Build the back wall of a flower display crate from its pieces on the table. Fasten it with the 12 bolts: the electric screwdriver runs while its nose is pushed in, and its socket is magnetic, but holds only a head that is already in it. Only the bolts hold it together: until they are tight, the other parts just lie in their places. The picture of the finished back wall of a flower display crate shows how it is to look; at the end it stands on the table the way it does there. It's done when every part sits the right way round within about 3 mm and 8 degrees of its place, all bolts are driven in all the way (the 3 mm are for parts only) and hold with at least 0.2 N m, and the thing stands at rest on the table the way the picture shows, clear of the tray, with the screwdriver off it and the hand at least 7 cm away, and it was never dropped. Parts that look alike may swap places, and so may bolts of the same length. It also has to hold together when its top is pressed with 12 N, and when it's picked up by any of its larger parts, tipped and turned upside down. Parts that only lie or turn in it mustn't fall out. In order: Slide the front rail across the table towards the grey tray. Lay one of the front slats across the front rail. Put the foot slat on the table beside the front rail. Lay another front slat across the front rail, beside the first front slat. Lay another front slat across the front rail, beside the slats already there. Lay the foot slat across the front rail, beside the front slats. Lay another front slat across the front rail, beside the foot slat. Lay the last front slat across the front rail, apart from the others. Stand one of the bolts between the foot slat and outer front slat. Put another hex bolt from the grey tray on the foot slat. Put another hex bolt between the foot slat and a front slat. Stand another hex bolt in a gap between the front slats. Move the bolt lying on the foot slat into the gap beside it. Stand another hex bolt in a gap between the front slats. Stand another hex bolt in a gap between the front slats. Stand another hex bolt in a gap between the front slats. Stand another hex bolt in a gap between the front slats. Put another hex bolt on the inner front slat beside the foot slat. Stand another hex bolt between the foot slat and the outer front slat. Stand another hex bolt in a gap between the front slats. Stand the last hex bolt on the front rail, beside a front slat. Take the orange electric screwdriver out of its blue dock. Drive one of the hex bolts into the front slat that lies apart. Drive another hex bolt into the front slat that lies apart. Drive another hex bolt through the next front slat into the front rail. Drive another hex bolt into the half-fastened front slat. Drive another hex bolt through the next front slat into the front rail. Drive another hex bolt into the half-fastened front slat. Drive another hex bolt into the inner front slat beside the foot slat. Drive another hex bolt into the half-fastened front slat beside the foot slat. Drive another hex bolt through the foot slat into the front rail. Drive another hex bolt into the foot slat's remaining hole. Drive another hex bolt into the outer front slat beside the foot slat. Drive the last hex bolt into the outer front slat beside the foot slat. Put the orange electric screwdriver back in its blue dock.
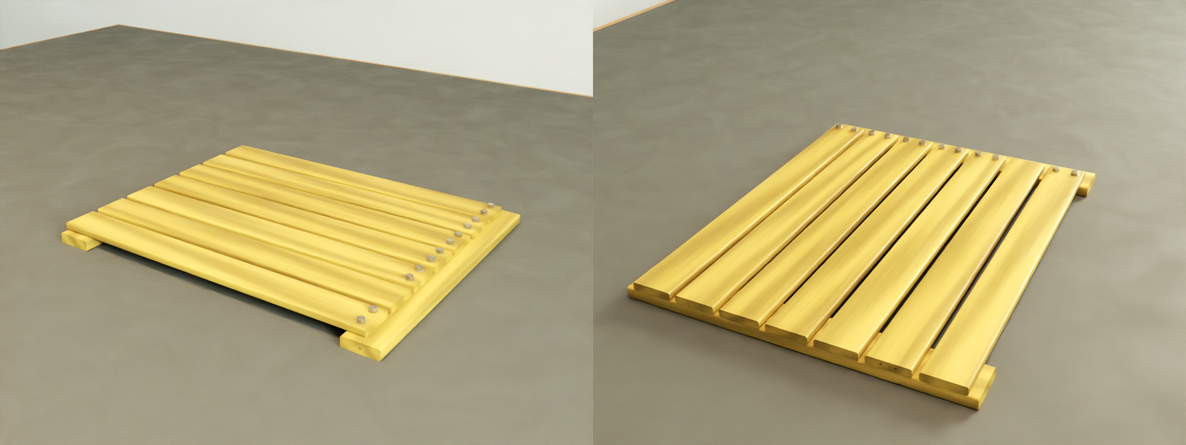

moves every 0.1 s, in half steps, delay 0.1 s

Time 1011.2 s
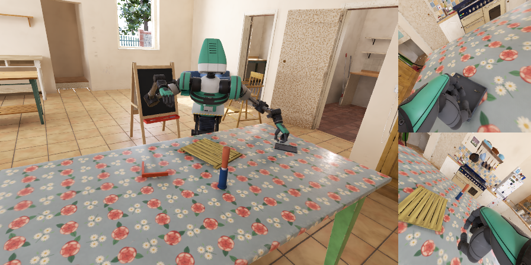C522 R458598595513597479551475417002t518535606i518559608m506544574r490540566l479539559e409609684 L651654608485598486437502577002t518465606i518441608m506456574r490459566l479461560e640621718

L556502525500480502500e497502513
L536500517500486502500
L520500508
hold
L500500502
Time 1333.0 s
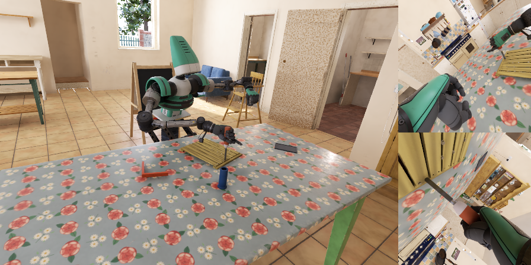C522 R551620526546510412586517547000t533578594i529610621m505534571r491529567l479528566e424612562 L594598632506596474479526594003t518466607i518440608m506457574r490460566l479461559e567584744

hold
hold
hold
Rr499514487
hold
Rt500501499
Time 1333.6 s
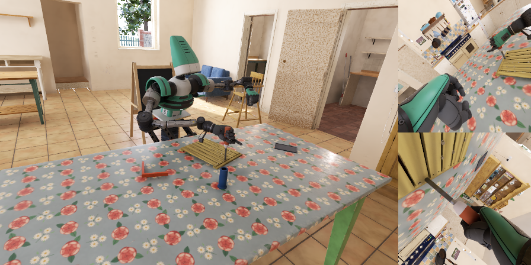C522 R551620526546510412586517547000t533578594i529610621m505534571r491529567l479528566e424612562 L594598632506596474479526594003t518466607i518440608m506457574r490460566l479461559e567584744

hold
hold
hold
Rt500502499
Rl498512481
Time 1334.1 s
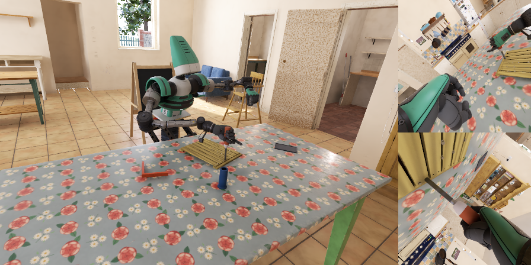C522 R551620526546510412587517547000t533578594i529610621m505534571r491530567l479528566e424612562 L594598632506596474479526594003t518466607i518440608m506457574r490460566l479461559e567584744

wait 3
Rt500502498r498513486l499512481
hold
hold
Rm501510482
hold
hold
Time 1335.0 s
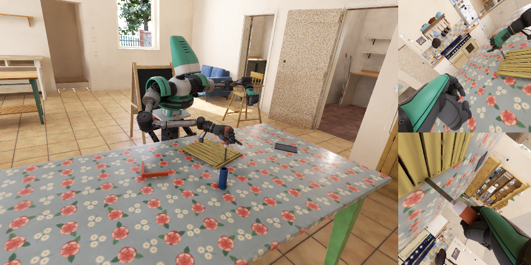C522 R551620526546510412586517547000t533578595i529610621m505534571r491530567l478528566e424612562 L594598632506596474479526594003t518466607i518440608m506457574r490460566l479461559e567584744

hold
Rt499502498
hold
Rl500513481
Rm500510482
Rt500502498
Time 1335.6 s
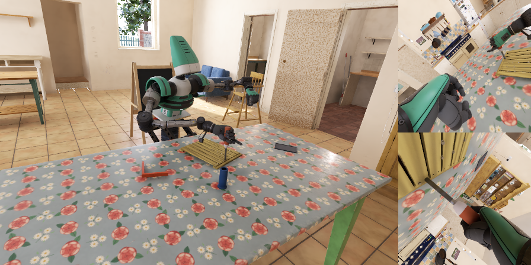C522 R551620526546510412586517547000t533578594i529610621m506534571r491530567l479528566e424612562 L594598632506596474479526594003t518466607i518440608m506457574r490460566l479461559e567584744

hold
Rl499512481
hold
hold
Rl499512481
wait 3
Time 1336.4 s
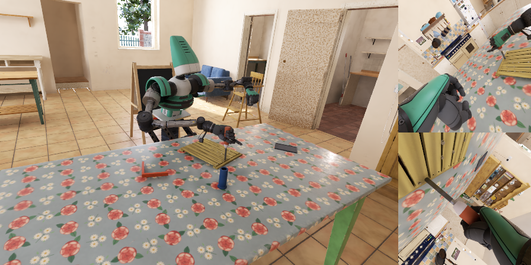C522 R551620526546510412586517547000t533578594i529610621m505534571r491530567l479528566e424612562 L594598632506596474479526594003t518466607i518440608m506457574r490460566l479461559e567584744

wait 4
Rl498512481
hold
hold
Rt500502499
hold
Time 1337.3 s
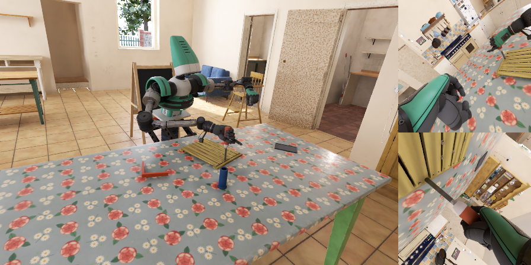C522 R551620526546510412586517547000t533578594i529610621m505534571r491530567l478528566e424612562 L594598632506596474479526594003t518466607i518440608m506457574r490460566l479461559e567584744

Rl499512481
R500508502
R500504502r499514486
R503498505496500501500
R505494513491500504500
R508492527481500506500
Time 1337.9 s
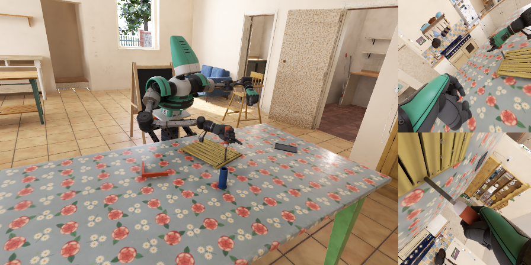C522 R551619526546509412586518547000t533578595i529610621m505534571r491530567l479528566e425611562 L594598632506596474479526594003t518466607i518440608m506457574r490460566l479461559e567584744

R512492538473500508500t500503498l499513481
R515494544470500510500
R516496546468500511500
R516500546468500511500
R515500544470500510500
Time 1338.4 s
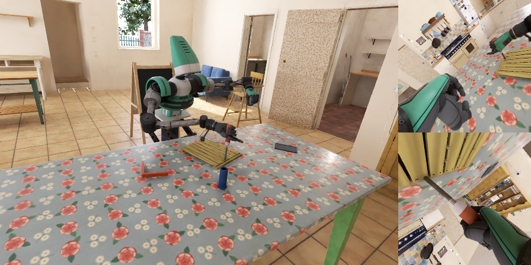C522 R555617536546489412584538539000t533578595i529610621m506534571r492530567l479528566e429614563 L594598631506596475479526594003t518466607i518440608m506457574r490460566l479461559e567584744

R512498536475500509500t499502497l499513481e518502500
R508494527481500506500r498514486l499512481
R503488514495500503500
R497484505508500498500
R493482497521500494500
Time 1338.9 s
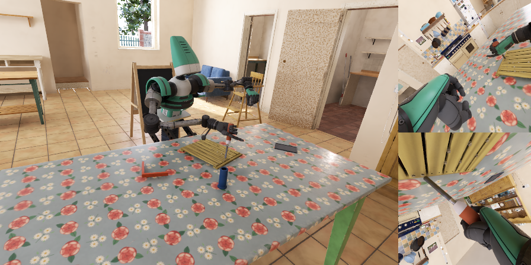C522 R557616544547478415581548533000t533578594i529610621m506534571r491530567l479528566e433615564 L594598631506596474479526594003t518466607i518440608m506457574r490460566l479461559e567584744

R491484494529500490500
R491488494532500489500
R491494494532500489500r498514486
R491500494532502489500t500502499
R489504496532502489500
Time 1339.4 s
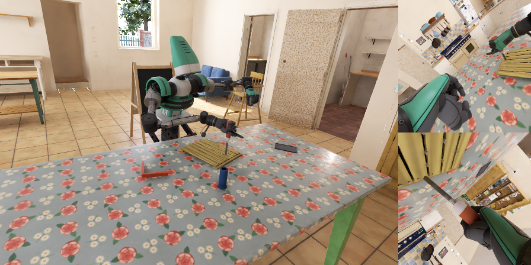C522 R555614542546497411585530543000t533578594i529610621m506534571r491530567l479528566e430614563 L594598631506596474479526594003t518466607i518440608m506457574r490460566l479461559e567584744

R491504498525500491500m499510483
R493504497517500494500
hold
Rr498514487
hold
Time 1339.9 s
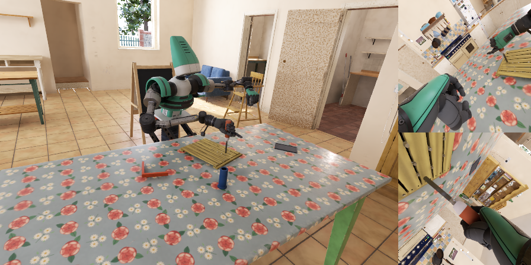C522 R553616541545508411587518546000t533578595i529610621m505534571r491530567l479528566e428615563 L594598631506596475479526594003t518466607i518440608m506457574r490460566l479461559e567584744

Rl498512481
Rm500510483
R500498500502500500500
hold
R498498502l499512481
R498498502r498513486
Rt499502498
Rm501510482
hold
hold
hold
hold
Rm500510483
hold
Rt500501499
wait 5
Rr498514487l499513481
hold
hold
hold
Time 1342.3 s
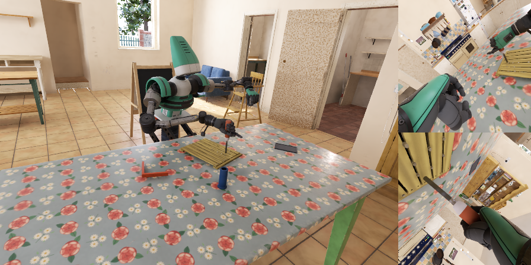C522 R553616541546509411587518546000t533578595i529610621m506534571r491530567l479528566e428615563 L594598631506596475479526594003t518466607i518440608m506457574r490460566l479461559e567584744

Rm500510483
Rt500502499
hold
R498500498t500502498
R495504497
R495508495l499512481
R495510495
R495510497
R496510499
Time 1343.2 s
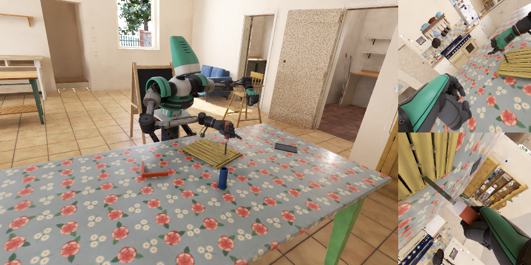C522 R552618540546509411587518546000t533578594i529610621m506534571r491530567l479528566e427615563 L594598631506596475479526594003t518466607i518440608m506457574r490460566l479461559e567584744

R498510500m499510483
R500510500
R500512500t500502499r499514486
R500512500
R505512503496500503500
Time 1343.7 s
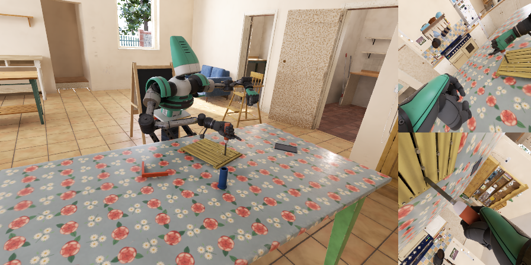C522 R552619540546509411587517546000t533578595i529610621m505534571r491530567l479528566e426616564 L594598632506596474479526594003t518466607i518440608m506457574r490460566l479461559e567584744

R510510508491500508500m500510482
R513508514488500511500
R513506516486500513500
R510508510490500510500
Rm501510483
